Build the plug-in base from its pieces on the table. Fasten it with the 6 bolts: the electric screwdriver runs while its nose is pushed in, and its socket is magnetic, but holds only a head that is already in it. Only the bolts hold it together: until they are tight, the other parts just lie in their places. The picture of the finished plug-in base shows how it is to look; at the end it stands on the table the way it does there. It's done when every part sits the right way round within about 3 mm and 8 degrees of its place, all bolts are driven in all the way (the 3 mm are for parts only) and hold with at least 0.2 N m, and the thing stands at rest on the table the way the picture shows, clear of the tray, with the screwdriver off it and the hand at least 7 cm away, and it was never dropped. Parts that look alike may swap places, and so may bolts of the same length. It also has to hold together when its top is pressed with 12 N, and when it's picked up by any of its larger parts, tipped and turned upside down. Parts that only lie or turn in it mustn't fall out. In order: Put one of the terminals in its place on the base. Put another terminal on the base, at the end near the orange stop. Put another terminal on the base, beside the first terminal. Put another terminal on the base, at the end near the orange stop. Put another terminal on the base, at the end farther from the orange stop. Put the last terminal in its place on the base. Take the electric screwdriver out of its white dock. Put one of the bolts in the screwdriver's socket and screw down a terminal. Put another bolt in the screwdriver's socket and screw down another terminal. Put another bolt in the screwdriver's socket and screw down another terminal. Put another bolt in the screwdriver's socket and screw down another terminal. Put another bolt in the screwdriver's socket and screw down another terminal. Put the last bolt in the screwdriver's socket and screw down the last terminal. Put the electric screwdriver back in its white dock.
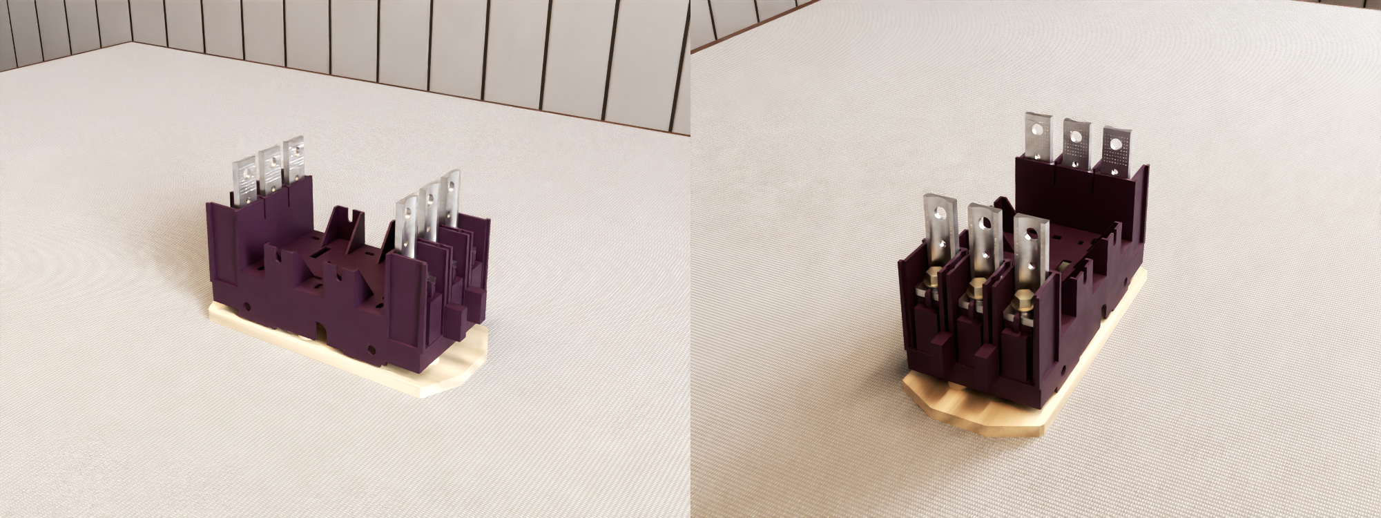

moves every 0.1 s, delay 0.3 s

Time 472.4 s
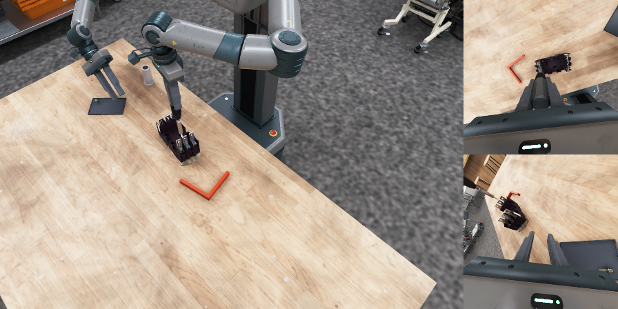C554 R391746501548569446424563514036e363682621 L461703445504600496449506586029e542644436

R466510523531535506500 L498507506
R466509523529536508500
R466508522527537510500 L501499502500500500500
R467508522525537511500 L501498502
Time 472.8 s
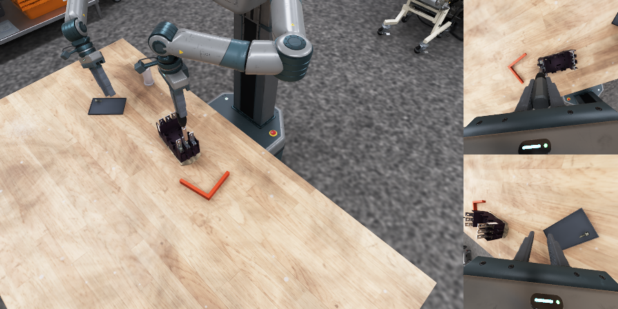C554 R381750507531587463436548560036e360670615 L463709444505600496451506587029e544647436

R470509520523534511500
R474511518519529510500
R481517513514521508500
R489522510509513505500
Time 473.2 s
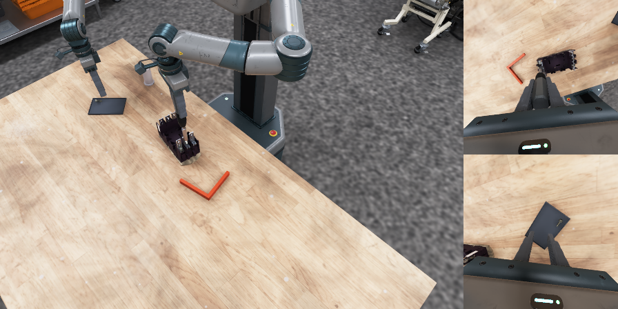C554 R370753514512598483463521591036e360663608 L463710445505600496452506587029e544646436

R495521506
R499516503
R500509501
hold
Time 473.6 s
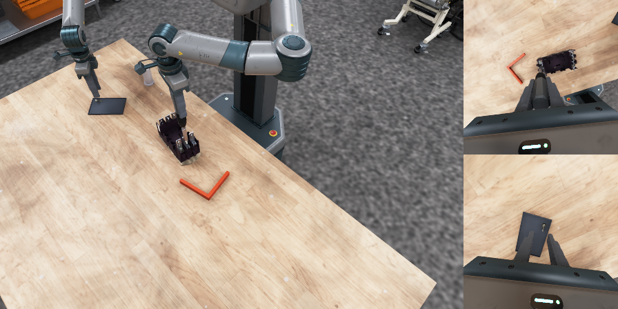C554 R363758518501600499488502599036e361662600 L463710445505600496452506587029e544646436

R501501501
hold
hold
hold
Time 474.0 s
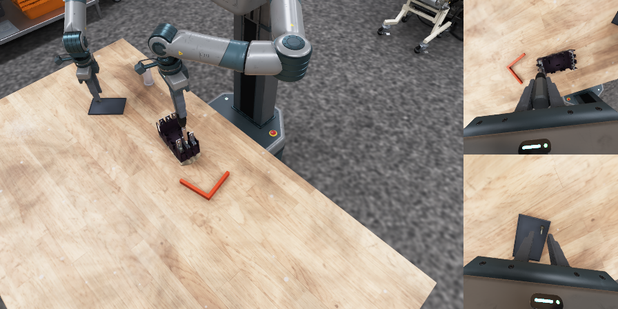C554 R362762518500600500490500600036e362664599 L463710445505600496452506587029e544646436

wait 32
R500501502500500501477
R500506502
R500511502
R500515502
R500516502
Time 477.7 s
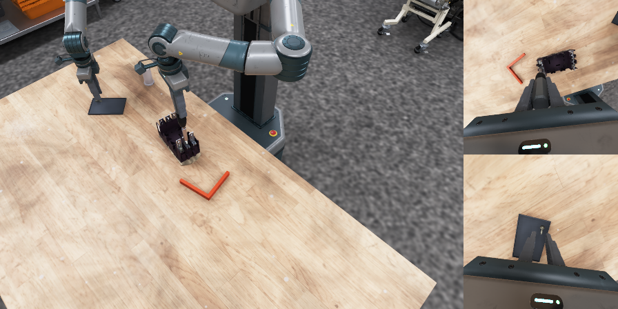C554 R362763519500600500490500599013e362665599 L463710445505600496452506587029e544646436

R499515501
R499512501
hold
hold
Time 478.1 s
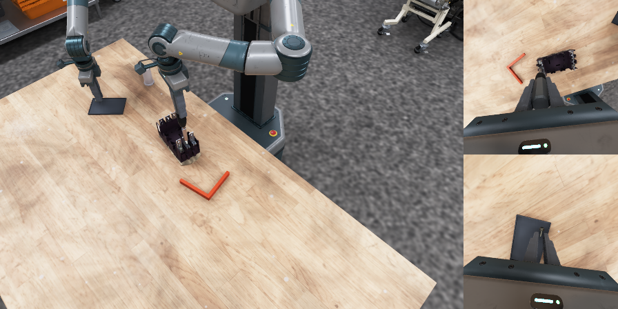C554 R362767519499600501490499600013e363667598 L463710445505600496452506587029e544646436

hold
R501499501499500500487
hold
hold
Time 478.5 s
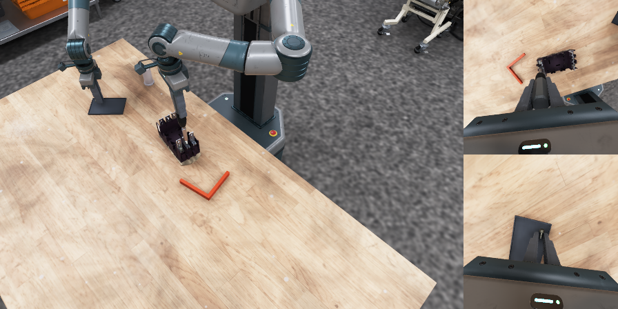C554 R362770519499600500490500599013e364669597 L463710445505600496452506587029e544646436

hold
hold
hold
hold
hold
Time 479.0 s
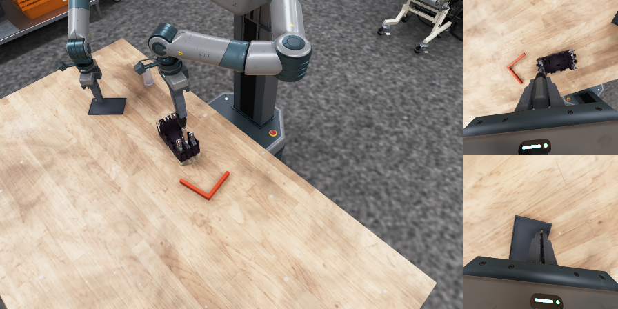C554 R362770519500600500490500599005e363669598 L463710445505600496452506587029e544646436

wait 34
L500499502
L500501502
L500503503
L500504503
L499505504
L499505504
L499505504
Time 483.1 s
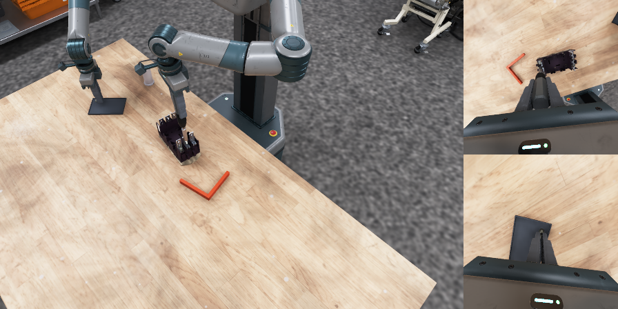C554 R362770519500600500490500599005e363669598 L463711445505600496452506587029e544647436

L499504503
L499504503
L500504503
L500504503
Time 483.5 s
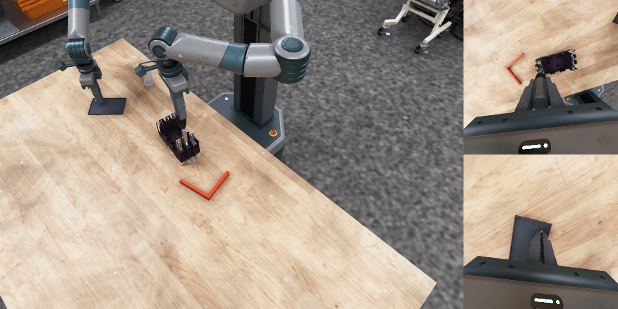C554 R362770519500600500490500599005e363669598 L463713446505600496452506587029e544648436

L500504503
L500505503
L500505502501500501500
L501504501502500501500
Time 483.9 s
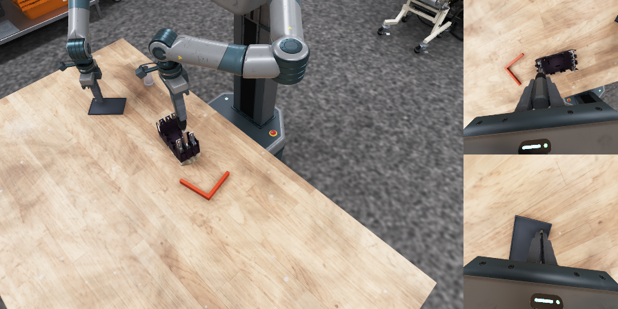C554 R362770519500600500490500599005e363669598 L463715446505600495452507587029e543649436

L502502500503500502500
L503500499503500502500
L503500499503500503500
L503500498503500502500
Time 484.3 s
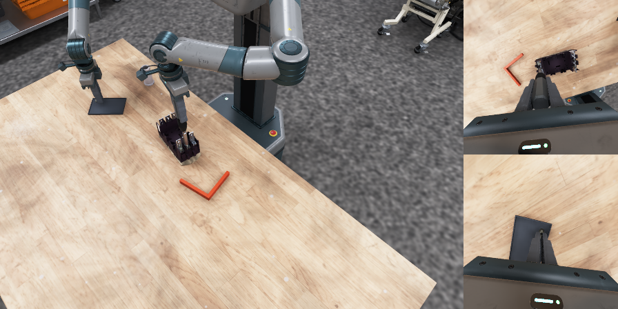C554 R362770519500600500490500599005e363669598 L463717446505600495452507587029e543650436

L503500498503500502500
L503501498
L503502499502500502500
L502503499
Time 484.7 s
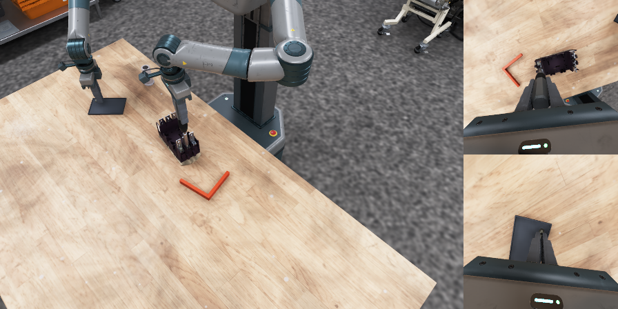C554 R362770519500600500490500599005e363669598 L463718445503600498452503587029e546651436

L501503500
L500503500500500500500
L500502501
hold
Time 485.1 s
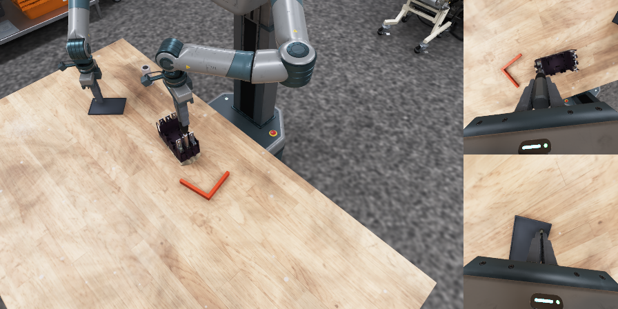C554 R362770519500600500490500599005e363669598 L464719444501600501452500587029e548652436

hold
L500498501
hold
hold
hold
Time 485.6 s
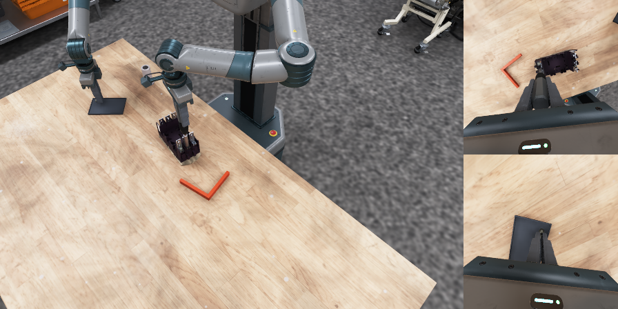C554 R362770519500600500490500599005e363669598 L464719444502600501452500587029e548652436

L501499501
hold
hold
hold
hold
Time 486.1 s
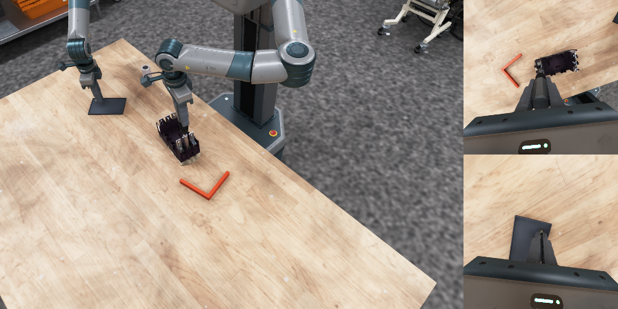C554 R362770519500600500490500599005e363669598 L464719444502600501452500587029e548652436

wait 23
R500496501
R500490501
R501480500500499500500
R503469499500498500500
R510458494499492498500
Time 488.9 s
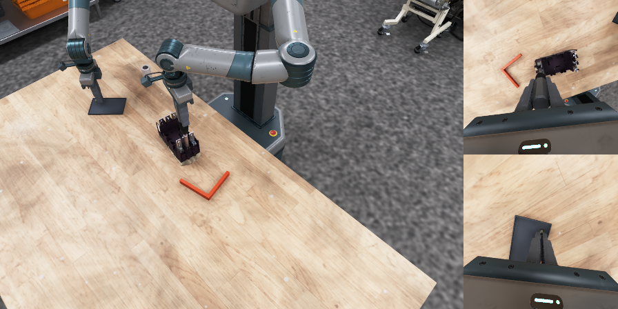C554 R362770519500600500490500599005e363669598 L464719444501600501452500587029e548652436

R519451488497485497500
R528449482496477495500
R533451479495472495500
R536452477495470494500
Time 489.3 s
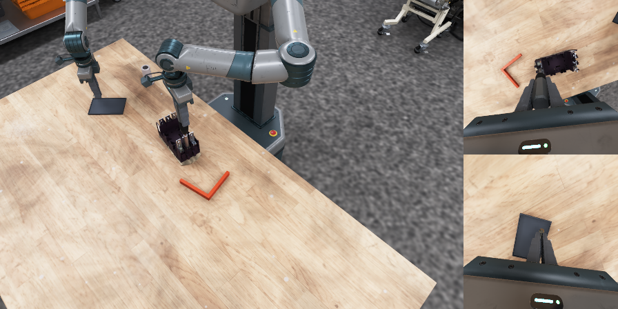C554 R363760518500600499486501599005e362665599 L464719444502600501452500587029e548652436

R537454476495469494500
R538456475494468494500
R539459475493467494500
R541464473492466494500
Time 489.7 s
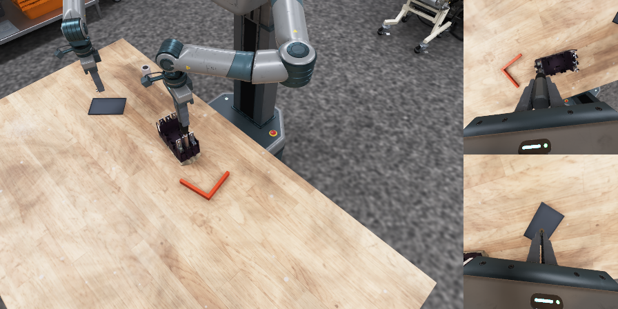C554 R373745511506600495458507591005e361658598 L464719444501600501452500587029e548652436

R543470471491465495500
R544476470490464495500e510498475
R544480471489463495500
R544483471487463495500
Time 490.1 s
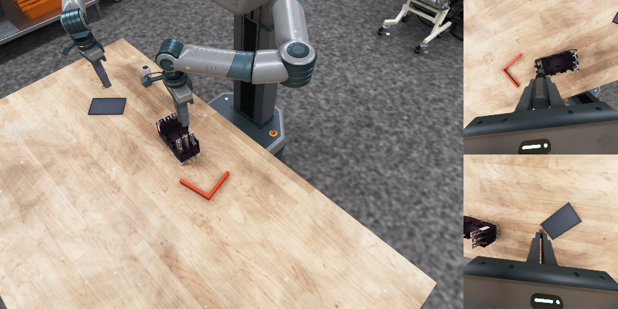C554 R385733503515598491430517569005e363654593 L464719444501600501452500587029e548652436

R545485471486463495500
R546487471485464496500
R546490470484464497500
R546493470483464497500 L500501501
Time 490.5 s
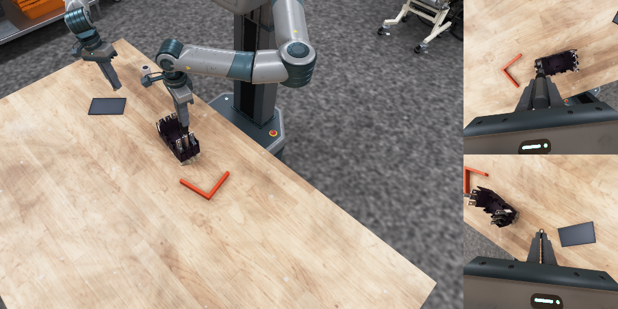C554 R399727493524596488410527534005e366653586 L464719444501600501452500587029e548652436

R546497470483464497500 L500503501
R547501470482464498500 L500505501
R547506471481465498500 L500506501
R546510471480466499500 L500506501
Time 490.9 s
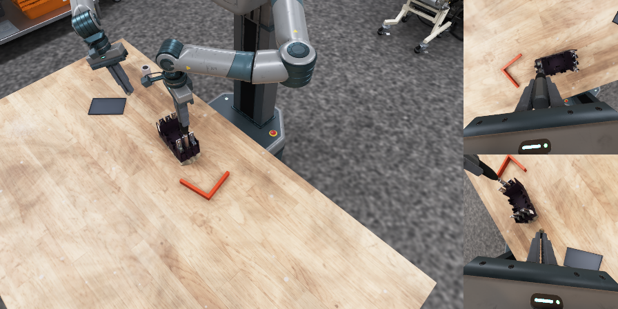C554 R413724483533593483406533492005e370657579 L464719444501600501452500587029e548652436

R545516471480467499500
R544521471479468499500 L500505502
R543527471479470499500 L501505502
R542531472479471500500
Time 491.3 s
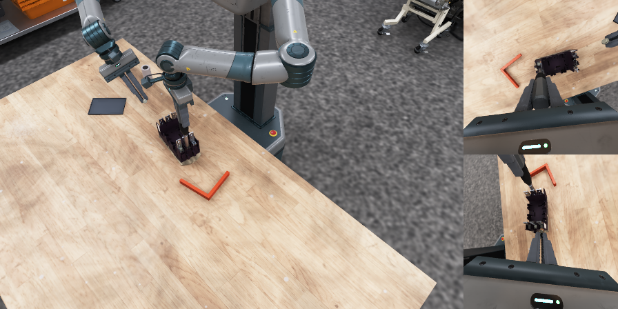C554 R428726474542588480417529452005e375663571 L464720444501600501452500587029e548652436

R540533472479472500500 L501505501
R538534474481475500500 L501506501
R535536477485480500500
R531537482489486500500 L500506501
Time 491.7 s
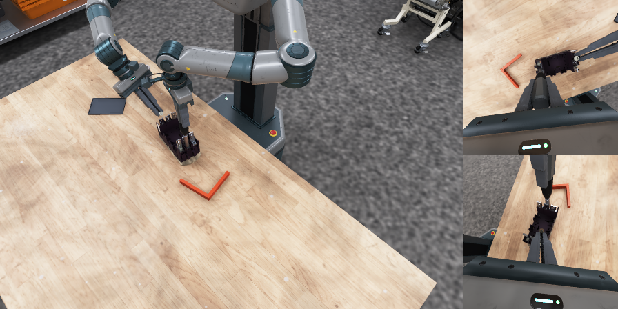C554 R441735465551583477439516422005e384673563 L464720444501600500451500587029e548652436

R525538487
R520536490496496501500 L500506501
R516533493
R512526496 L500506501
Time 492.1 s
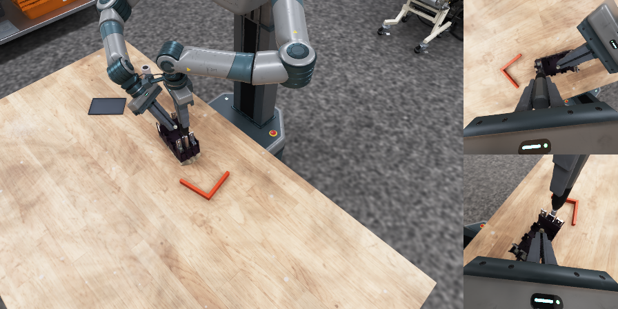C554 R452746457556579476457503410005e394683557 L464721444501600501452500587029e548653436

R507518498 L500506501
R503511500
R501507501
hold
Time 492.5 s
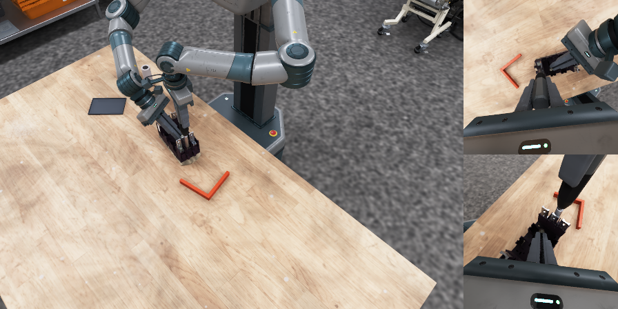C554 R457756455556579475459500409005e401689554 L464721444502600501452500587029e548653436

L500506501
hold
L501506501
hold
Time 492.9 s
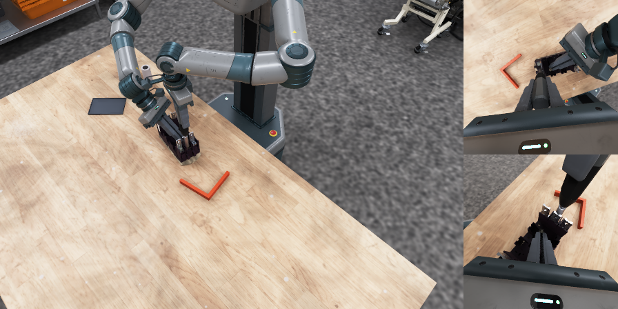C554 R457758455556579475460500409005e402691554 L464721444502600501452500587029e548653436

hold
hold
hold
hold
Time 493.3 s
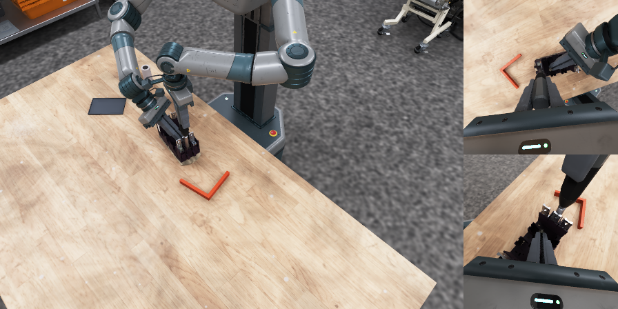C554 R457758455556579475460500409005e402691554 L464722444501600501452500587029e548653436

hold
hold
hold
L500503501
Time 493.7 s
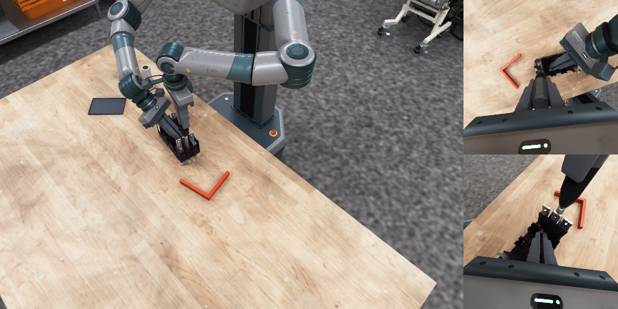C554 R457758455556579475460500409005e402691554 L464722444501600501452500587029e548653436

L500501501
L500499501
L500497501
L500497501
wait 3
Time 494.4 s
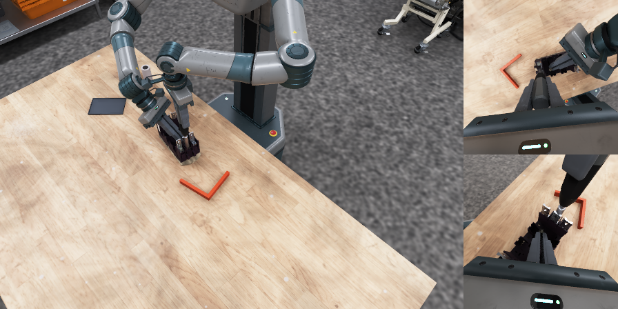C554 R457758455556579475460500409005e402691554 L464721444502600501452500587029e548653436

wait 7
L500499501
L500498501
L500496501
L500493501
L500491502
L500489502
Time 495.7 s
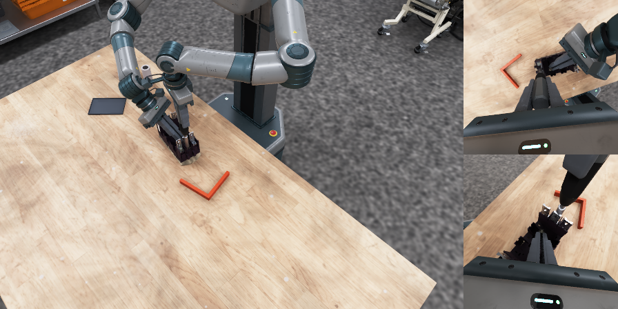C554 R457758455556579475460500409005e402691554 L464721444501600501452500587029e548653436

hold
L500494502
hold
hold
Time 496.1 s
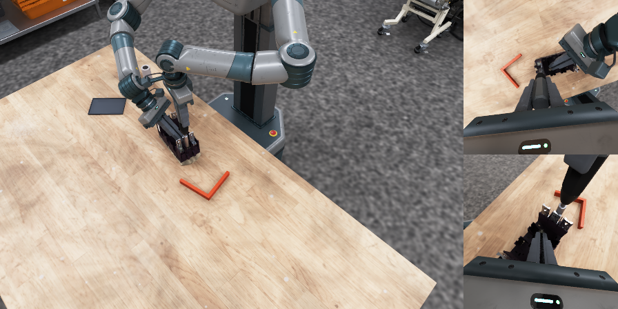C554 R457758455557579475460500409005e402691554 L464719444501600501451500587029e548652436

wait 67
R499499502 L500495501
R497495503 L500490501
R493487505 L500480501
R489476507 L500468501
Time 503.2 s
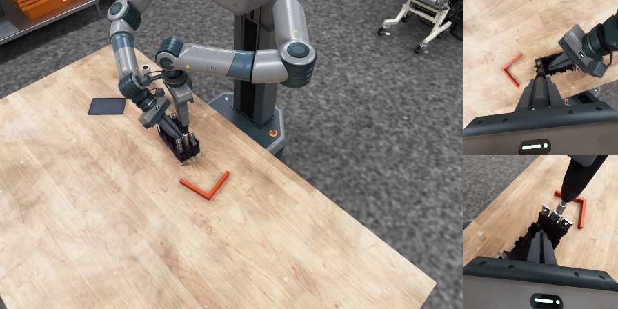C554 R457758455556579475460500409005e402691554 L464718444502600501452500587029e548652436

R484463510499500499500 L498455502
R478455513499501498500 L496442504500499500500
R472451513496503493500 L485439509500497500500e479472500
R467452511491507487500e466500536 L472443516500494500500
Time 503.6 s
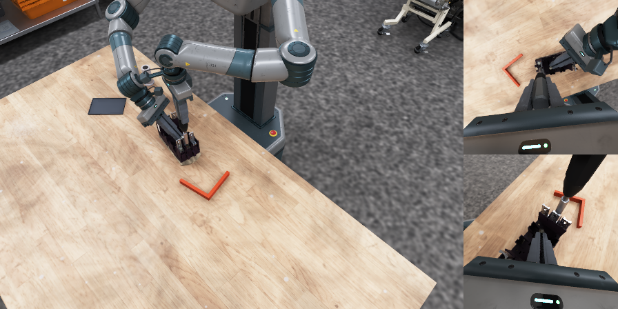C554 R456756455556579475459500409005e400689555 L464714444502600501452500587029e548650436

R464459509486510481500 L457453523500492500500e449475504
R461469508482513476500 L447466527499490499500
R459478507480514472500 L441478529499489500500
R458488507479514470500 L439491530499489500500
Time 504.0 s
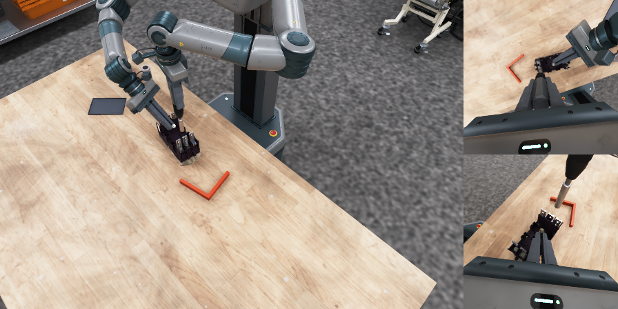C554 R448742458559575470457499410005e390684562 L461697445501600501449500586029e543642436

R457498507479514470500 L442503529500489500500e439498514
R457508507479514471500e528565539 L446511526500490501500
R460514507481513473500 L455517522500491501500e454506514
R464520507483512476500 L465520518500493501500
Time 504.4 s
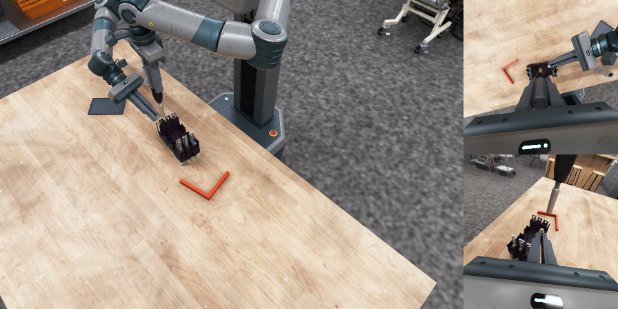C554 R436733460571550450444496417005e384697580 L443689453502600501440501580029e525637438

R475517502486509480500 L477518513
R489513495490507486500 L488515508
R501507490493504491500 L496510504
R507503489 L500505502
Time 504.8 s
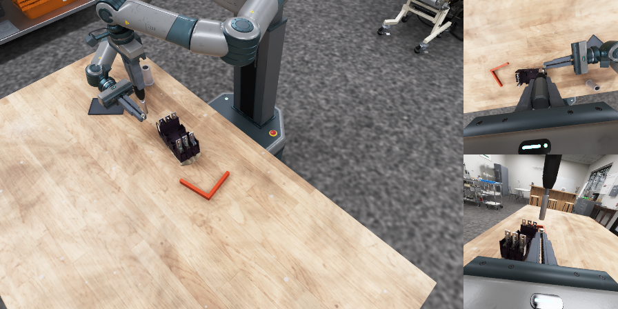C554 R423736462573516433433498426005e392715590 L428694461502600501432501573029e509638443

R507501492
R504500496500501500500
hold
hold
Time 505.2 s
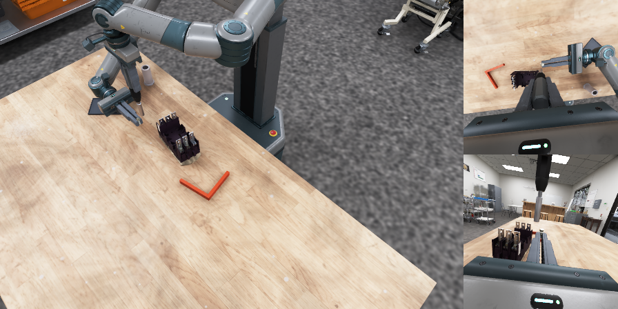C554 R421740460570500428428500430005e401721587 L425698462502600501431500572029e506640444

hold
hold
hold
hold
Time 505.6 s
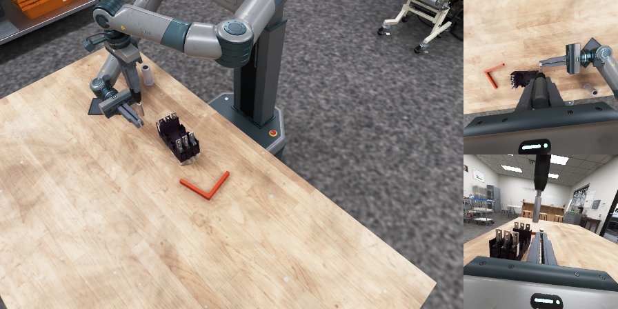C554 R421740459569500428428500431005e401721586 L425698462502600501431500572029e506641444

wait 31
R502498502500500500509
R505496504
R509494506
R512492508499500500509
R512491509 L500498501499499500500
R510489508
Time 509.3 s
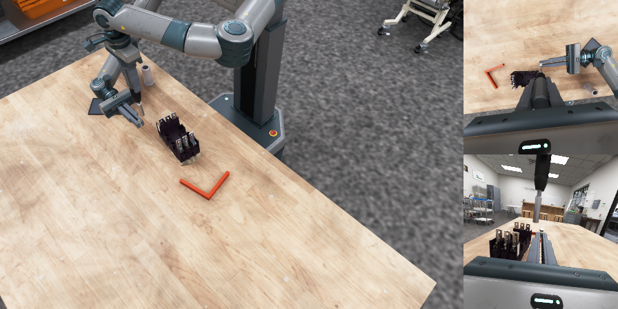C554 R422740459569500428428500431005e401721587 L425698462502600501431500572029e507641444

R506489505
R503489503500500500509 L501498501500500500500
R501491502
R501490501
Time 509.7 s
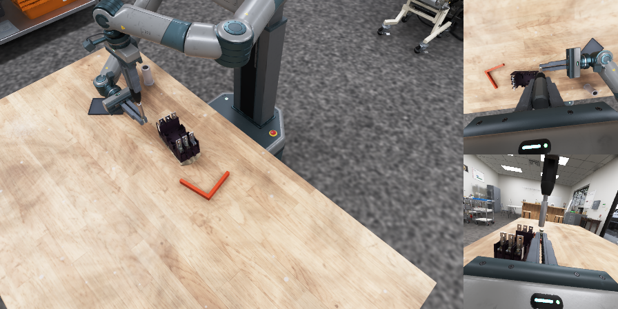C554 R425738461569500428428500431006e401723591 L425698462502600501431500572029e506641444

R501490501
R501490501 L501499502
R501491501
R500493502
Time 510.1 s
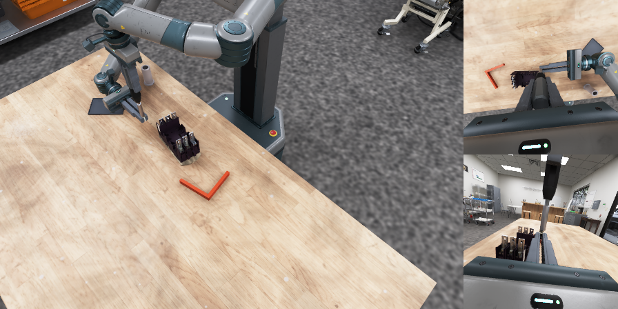C554 R426736461569501428428500431006e400723592 L425698462502600501431500572029e506640444

R499493502
R498494503
hold
R499496502
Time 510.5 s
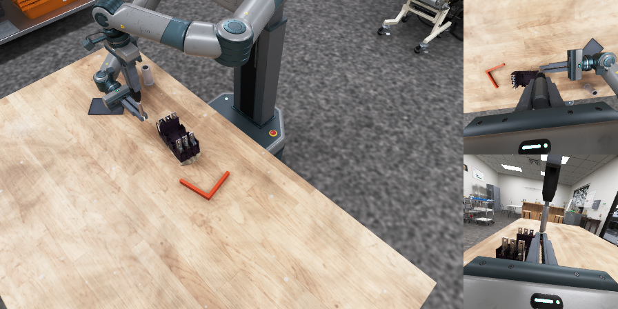C554 R426734461569501428428500431006e399722593 L425697462502600501431500572029e506640444

R501498501
R500498501
R501500502
R501502502499499499509
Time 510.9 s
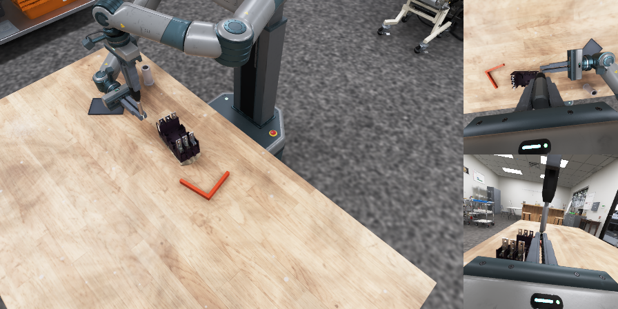C554 R425734462569499428428500431006e399723593 L424697462501600501431500572029e506640444

hold
hold
hold
hold
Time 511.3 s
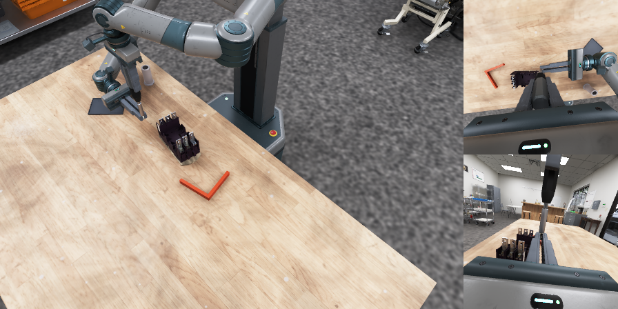C554 R425734462569500428428500431006e399722593 L425698462502600501431500572029e506640444

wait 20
L500498501499500500500
hold
hold
hold
hold
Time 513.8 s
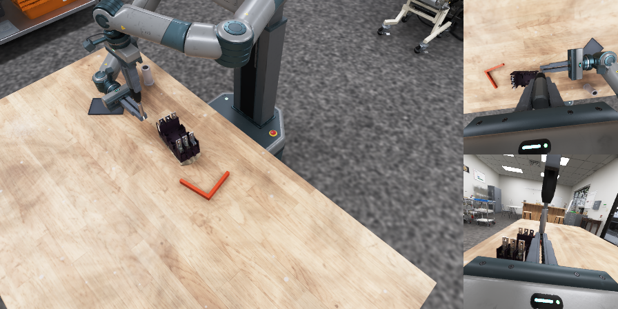C554 R425734462570500428428500430006e399722592 L425698462502600501431500572029e506641444

hold
L501498501
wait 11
R500499501500500500515
R500499501500500500511
hold
hold
